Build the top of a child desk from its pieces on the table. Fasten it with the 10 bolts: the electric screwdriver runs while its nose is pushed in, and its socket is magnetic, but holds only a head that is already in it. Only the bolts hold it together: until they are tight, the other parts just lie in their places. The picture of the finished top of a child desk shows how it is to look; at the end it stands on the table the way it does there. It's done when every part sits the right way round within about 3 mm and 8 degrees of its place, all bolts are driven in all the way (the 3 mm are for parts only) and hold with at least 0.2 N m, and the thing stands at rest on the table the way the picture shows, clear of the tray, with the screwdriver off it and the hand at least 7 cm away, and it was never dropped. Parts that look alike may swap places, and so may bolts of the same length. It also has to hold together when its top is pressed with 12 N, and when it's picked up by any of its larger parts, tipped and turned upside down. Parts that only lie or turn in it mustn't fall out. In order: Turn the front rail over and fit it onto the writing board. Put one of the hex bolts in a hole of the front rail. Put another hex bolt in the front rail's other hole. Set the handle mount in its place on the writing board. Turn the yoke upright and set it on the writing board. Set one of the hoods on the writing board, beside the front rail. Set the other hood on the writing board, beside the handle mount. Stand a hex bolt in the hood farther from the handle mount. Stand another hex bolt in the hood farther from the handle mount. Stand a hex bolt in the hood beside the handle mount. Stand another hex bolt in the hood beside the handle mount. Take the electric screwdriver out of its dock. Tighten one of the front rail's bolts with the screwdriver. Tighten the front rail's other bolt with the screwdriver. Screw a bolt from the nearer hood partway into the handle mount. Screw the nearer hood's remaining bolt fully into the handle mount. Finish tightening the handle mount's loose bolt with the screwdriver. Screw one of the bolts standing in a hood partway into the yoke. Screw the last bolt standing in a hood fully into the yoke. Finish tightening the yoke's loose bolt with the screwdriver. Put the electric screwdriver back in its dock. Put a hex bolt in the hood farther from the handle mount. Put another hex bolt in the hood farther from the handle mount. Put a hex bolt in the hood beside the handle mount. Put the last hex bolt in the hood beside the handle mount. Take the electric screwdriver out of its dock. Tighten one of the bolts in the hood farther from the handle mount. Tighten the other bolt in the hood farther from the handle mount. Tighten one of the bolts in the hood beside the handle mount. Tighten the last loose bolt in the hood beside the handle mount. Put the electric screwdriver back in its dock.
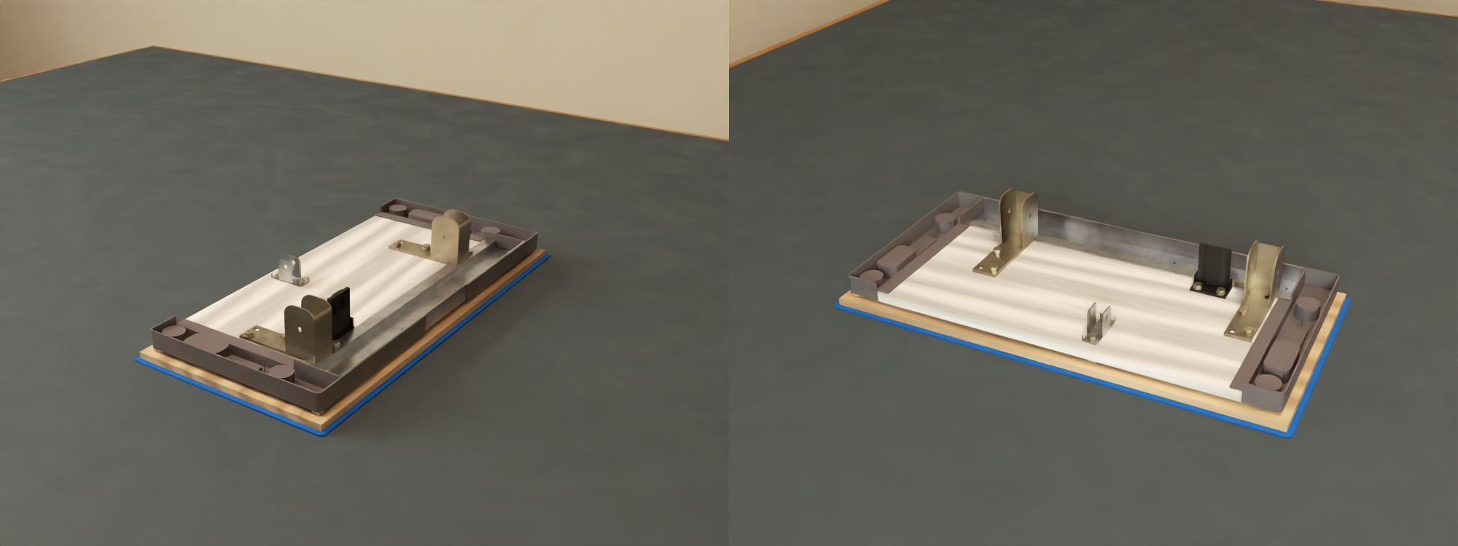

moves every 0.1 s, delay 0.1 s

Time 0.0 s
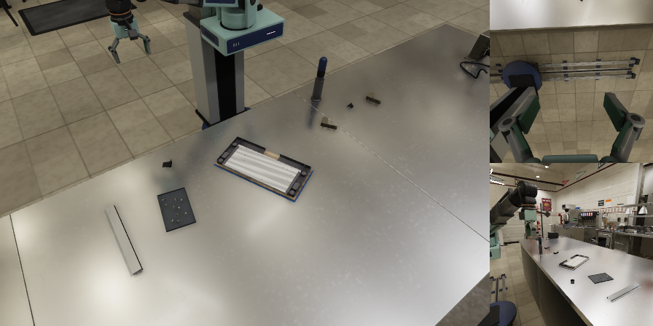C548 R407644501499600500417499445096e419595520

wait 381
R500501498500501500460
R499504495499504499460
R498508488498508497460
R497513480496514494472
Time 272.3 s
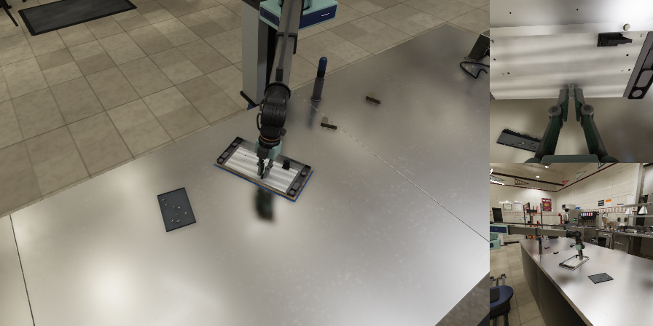C548 R516711430490599487586502448010e526654461

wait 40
R500500500499500501500
R500500500498500501500
hold
hold
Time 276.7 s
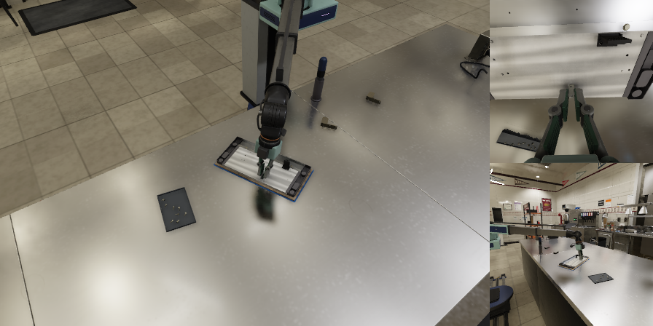C548 R516711430489598485586501448010e526654462

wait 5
R500501500
R500503500
R500505500
R500505500
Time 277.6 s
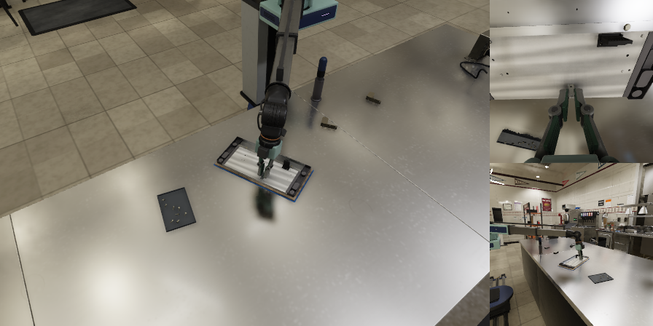C548 R516712430489598485586501448010e526655462

hold
hold
hold
R500500500
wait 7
R500500500500500500508
hold
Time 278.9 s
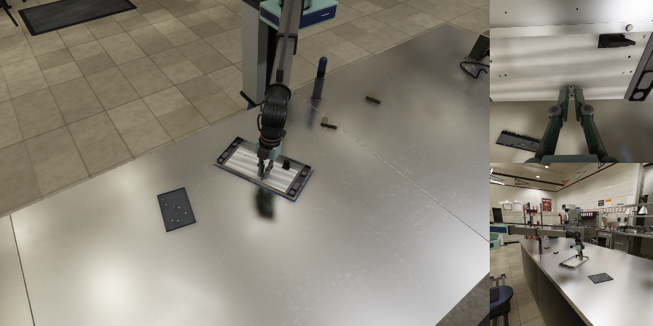C548 R516712430489598485586501448010e526655462

hold
hold
hold
R500499500
R500497500
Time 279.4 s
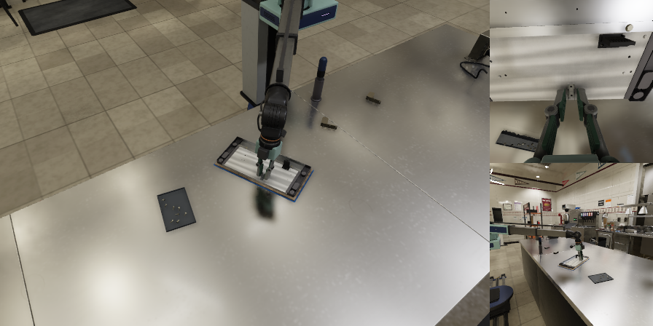C548 R516712430489598485586501448018e526655462

R500493500
R500488500
R500487500
R500487500
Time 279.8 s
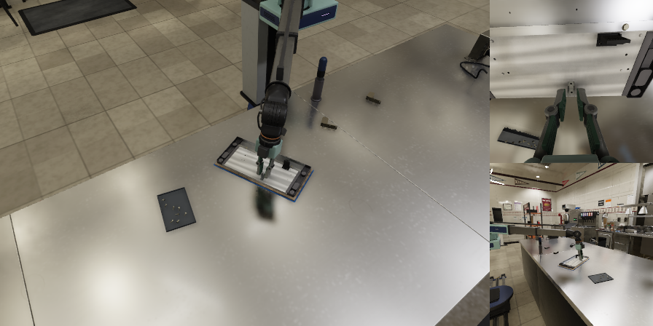C548 R516709430489598485586501448018e526652462

R499492500
hold
hold
hold
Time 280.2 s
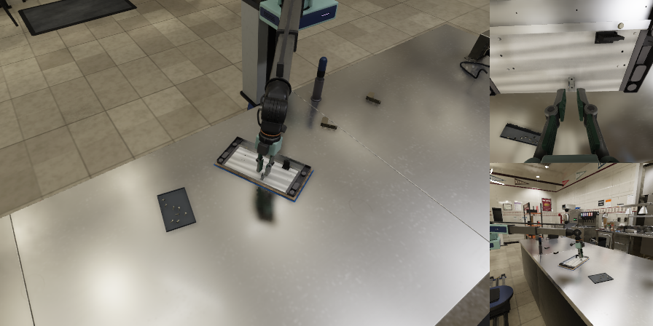C548 R516707430489598485586501448018e526651462

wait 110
R501499500500500500521
R503498502
R506496506
R511494513
R517492519500499499500
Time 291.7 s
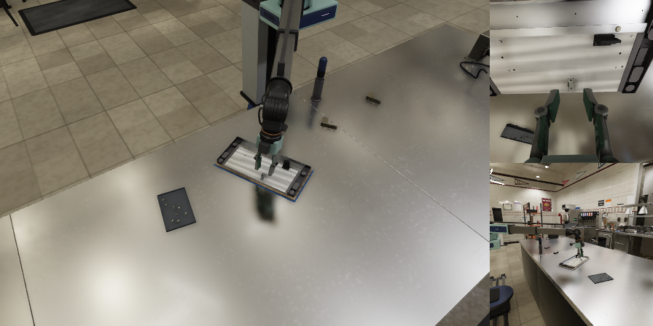C548 R518706431489598485586501448039e528650464

R525489527
R532487535500498499500
R537486541501498499500
R540488545501497498500
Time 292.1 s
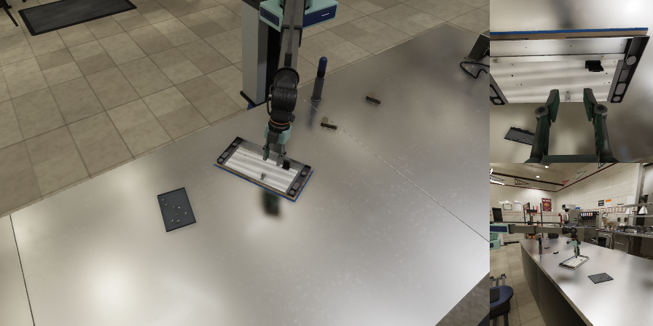C548 R527702442491598485587500450039e536646475

R541491546502497498500
R542495548502497498500
R542497547502497498500
R542499547503497498500
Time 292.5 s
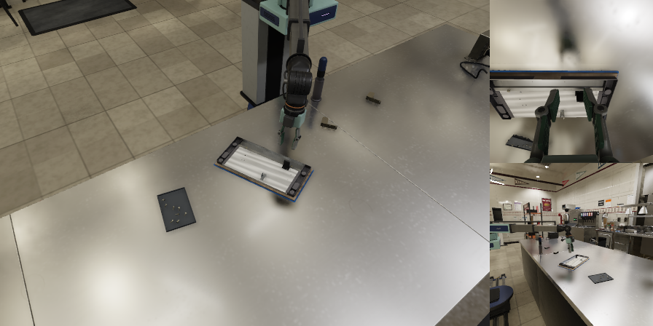C548 R541700458493599486588500453039e547644490

R543499547503497498500
R544499547503497498500
R542500548503496498500
R541502547503496498500
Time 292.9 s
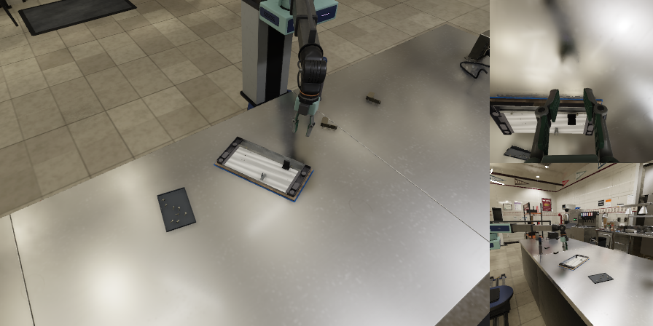C548 R557699476496599489590499457039e559643505

R541504547504496498500
R542507547504496498500
R540510546505496499500
R538513544505496499500
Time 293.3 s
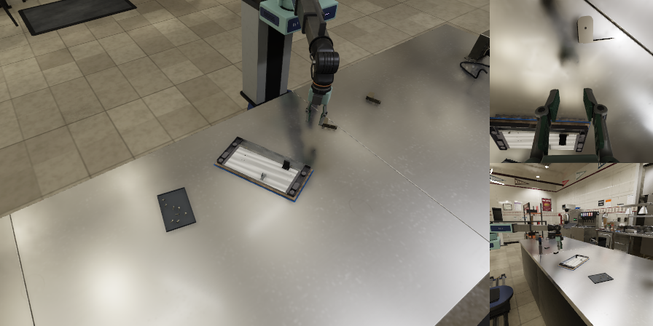C548 R570701490498600493592499461039e570645518

R533513538505496499500
R528513532504496499500
R521510524503497499500
R515507517
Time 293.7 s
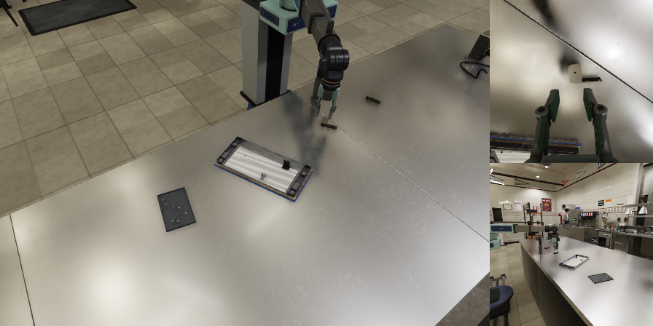C548 R580706501499600498594500465039e578648527

R509504509502499499500
R504502504
hold
R500500500500500500500
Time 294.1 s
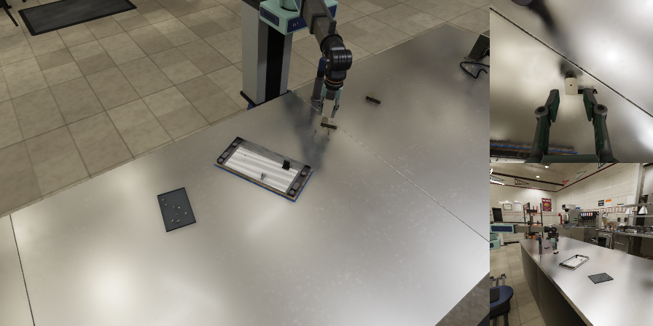C548 R582707504499600499594500466039e580649528

R500500500
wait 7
R500500500500500500503
R500502500
R500506500501500500500
R500511500501500499494
R499515500502499499500
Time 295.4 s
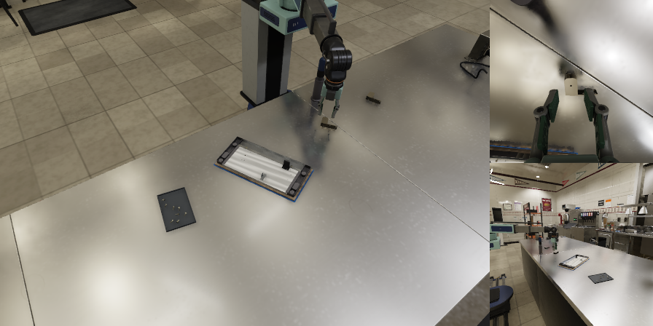C548 R582708504499600500594500466042e580651528

R499516500
R499516500501500499505
R500513500
R500509501
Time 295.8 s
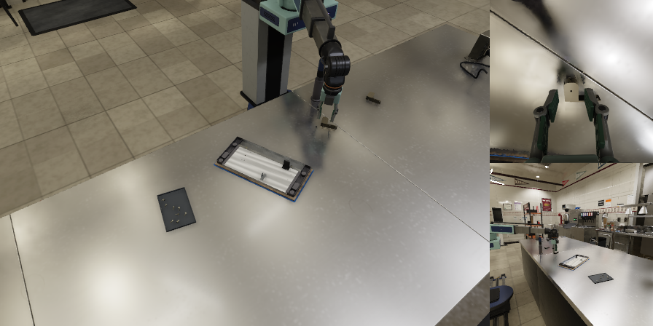C548 R582713504501600501594500466042e579655527

R500505501
hold
R500501500
R500501499500500500484
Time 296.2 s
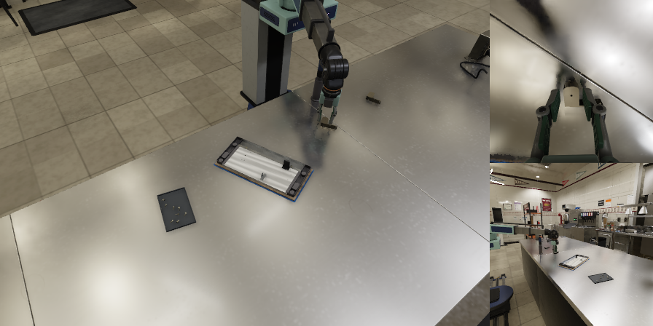C548 R582715504501600501594499466037e579656528

hold
hold
R500500500
R500500500500500500496
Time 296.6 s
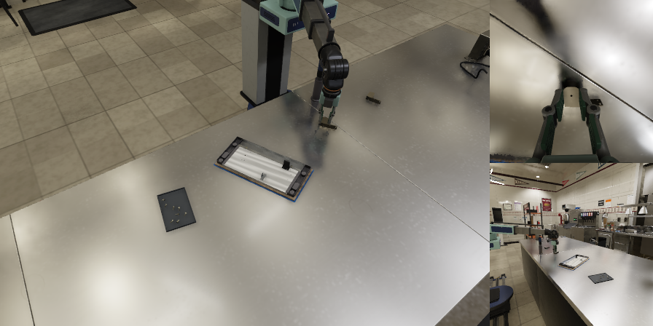C548 R582715504501600501594500466024e579656527

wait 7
R500498500
R500495500
R500492500
R500489500
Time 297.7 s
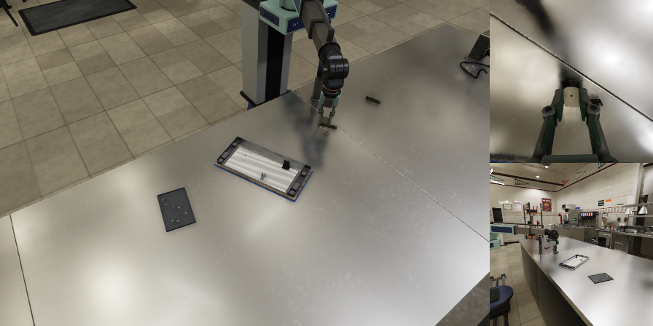C548 R582714504501600501594500466024e579655528

R500488501
R500488501
R500491500
hold
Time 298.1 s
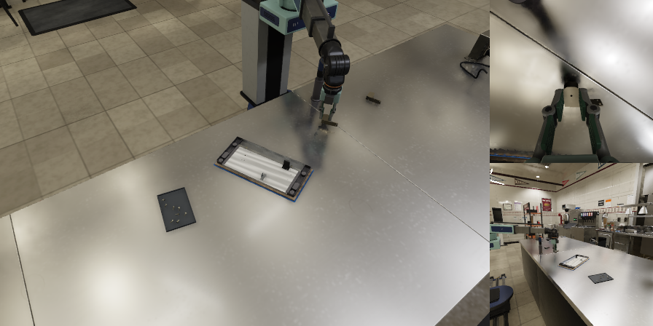C548 R582710504501600501594500466024e579652528

hold
R500500500
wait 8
R500500500500502500500
R501499501500505500500
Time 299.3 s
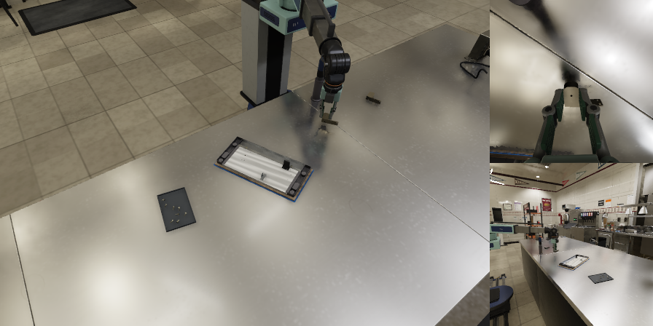C548 R582710504501600501594500465024e579652528

R502498502500512501500
R503497503500519501500
R503498503499527502500
R504499504499532501500
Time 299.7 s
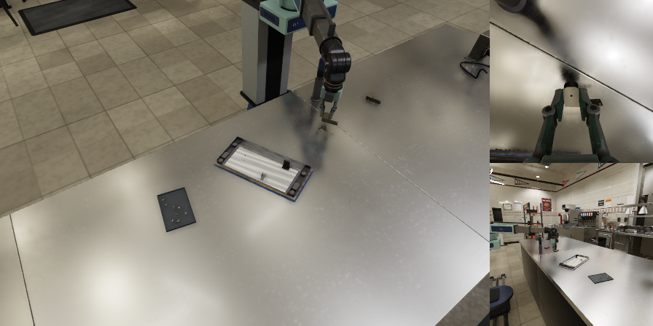C548 R582709505500600501588500452024e580651529

R504502504498533501500
R504505503499530501500
R503508503499523501500
R502510502499516501500
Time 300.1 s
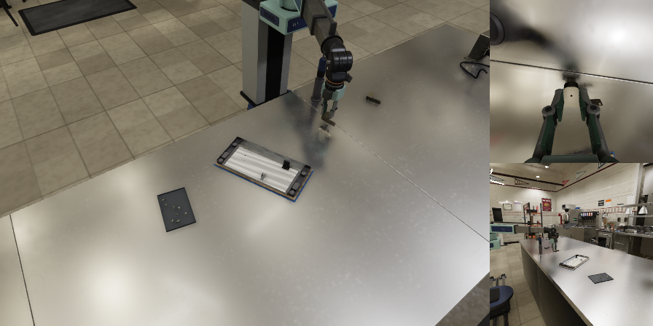C548 R584710506499600499564500424024e582652531

R501510501
R501509500500504500500
R500506500
hold
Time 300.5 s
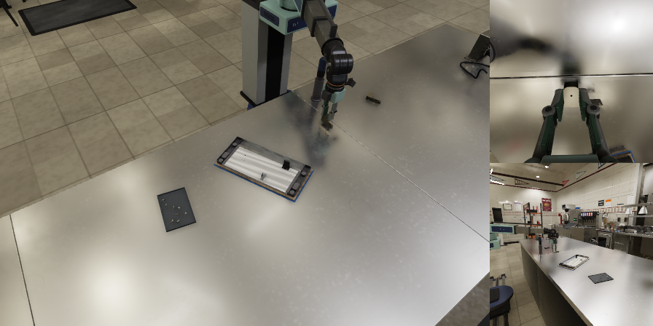C548 R584713506499600499556500417024e582655531

hold
R500501500
hold
hold
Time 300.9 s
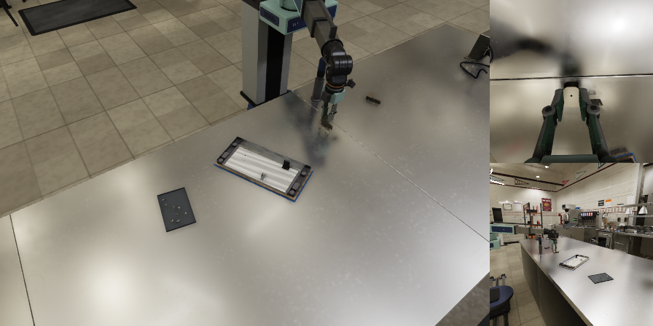C548 R584714506499600499556500417024e582655531

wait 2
R500501500
R500504500
R500507500
R500508500
R500507500
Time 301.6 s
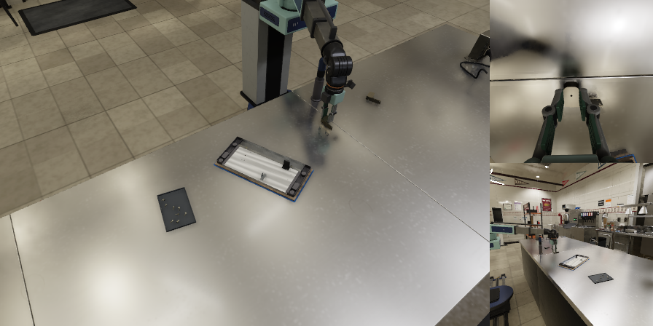C548 R584715506499600499556500417024e582656531

R500500500
hold
hold
hold
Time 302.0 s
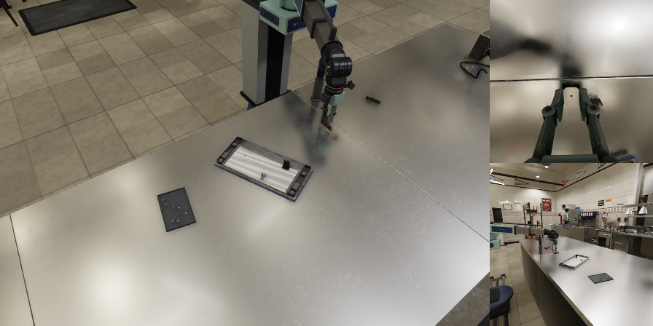C548 R584715506499600499556500417024e582656531

hold
hold
hold
R500500500500500500514
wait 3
